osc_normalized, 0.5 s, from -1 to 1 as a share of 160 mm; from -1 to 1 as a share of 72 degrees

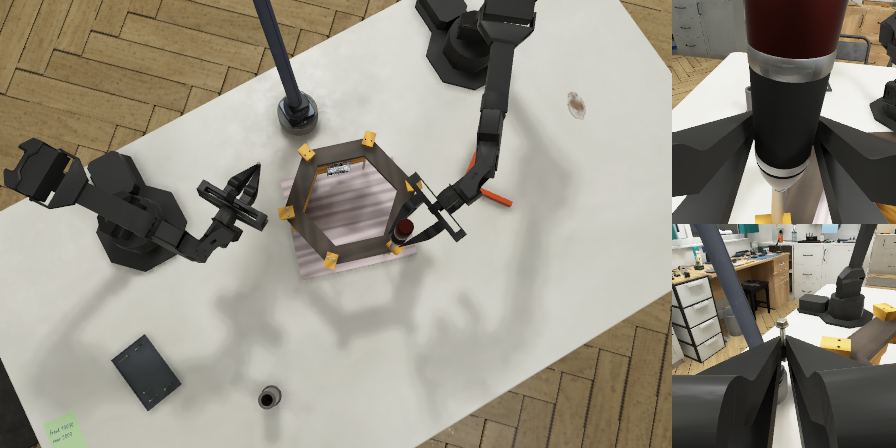R 152 -164 263, -50 86 -15, 86 50 2, 2. L 419 6 318, 13 -95 -27, -99 -13 -1, 30. Camera 515 -192 1414, -16 10 -98, 50 87 0

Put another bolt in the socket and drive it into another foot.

[0.001, 0.001, 0.002, 0.000, 0.000, 0.000, 1.00, 0.014, -0.010, 0.011, 0.011, 0.016, 0.021, 0.23]
